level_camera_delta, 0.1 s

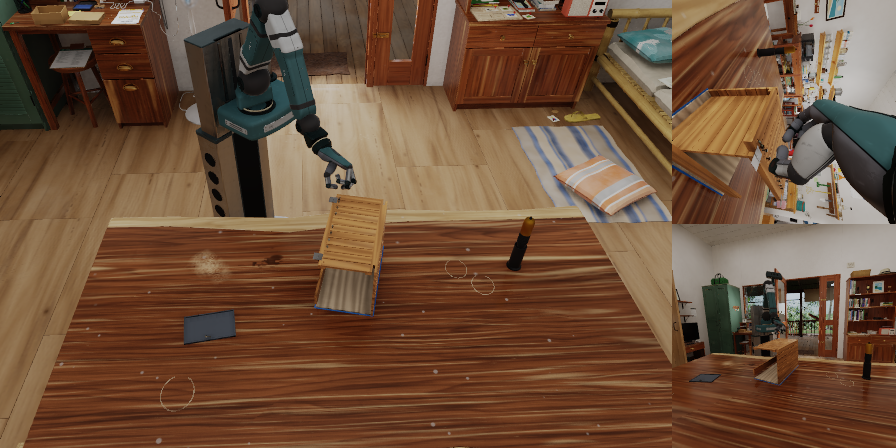R 18 1045 1247, -7 72 -69, 95 -16 -26, 1, tips 18 34 103, 19 59 104, 6 43 71. Base. Camera 1282, 1 69 73, 100 -1 0

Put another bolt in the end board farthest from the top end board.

R497501498514509494504t500494503i499505504m500500503 B500500500
